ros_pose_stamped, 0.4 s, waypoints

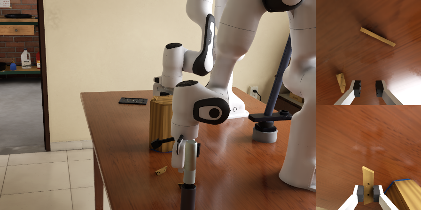R 370 -173 95, 1 0 -100, -47 88 0, 16. L 458 282 47, 0 0 -100, -49 -87 0, 26. Camera 860 1435 626, -25 -92 -29, -97 25 3
right_pose: {position: {x: 0.3697, y: -0.1734, z: 0.0950}, orientation: {x: -0.240, y: 0.971, z: 0.001, w: 0.007}}
right_gripper: {position: 0.0155}
left_pose: {position: {x: 0.4578, y: 0.2823, z: 0.0474}, orientation: {x: 0.967, y: -0.256, z: 0.000, w: 0.001}}
left_gripper: {position: 0.0256}

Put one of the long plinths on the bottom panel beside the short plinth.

right_pose: {position: {x: 0.3136, y: -0.1084, z: 0.2134}, orientation: {x: -0.155, y: 0.988, z: -0.001, w: 0.002}}
right_gripper: {position: 0.0000}
left_pose: {position: {x: 0.4577, y: 0.2822, z: 0.0476}, orientation: {x: 0.967, y: -0.256, z: 0.001, w: 0.001}}
